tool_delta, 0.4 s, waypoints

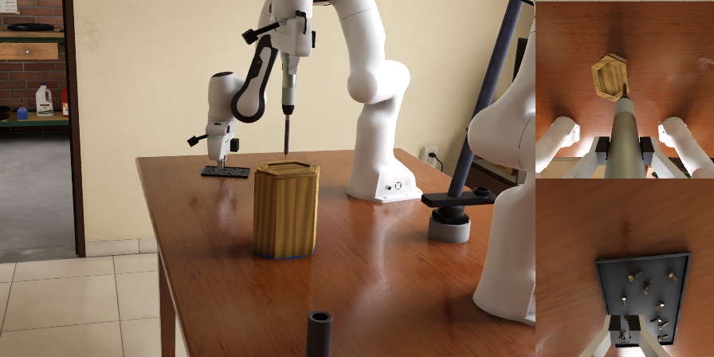R -127 589 2081, 0 100 0, 16 0 99, 9. L 55 208 1539, -1 100 -1, -25 0 97, 31. Camera 626, 1 29 96, 100 -3 0

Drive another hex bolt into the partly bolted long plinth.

R501500507499501500501 L500500499500500500490
